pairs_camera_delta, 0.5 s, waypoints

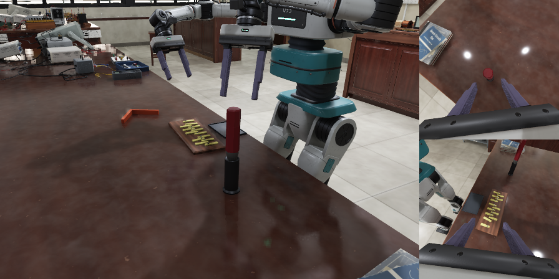R -123 -259 1300, 34 93 -15, -83 23 -51, 80. L 75 -117 822, -13 99 8, -93 -15 33, 70. Base. Camera 489, 0 -91 -40

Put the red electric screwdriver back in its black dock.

R: position x=+0 y=+0 z=+0 | L: position x=+3 y=-24 z=-2 rotation rx=+0.1 ry=+0.0 rz=-0.2 | base forward=+0 left=+0 turn_left=+0.0
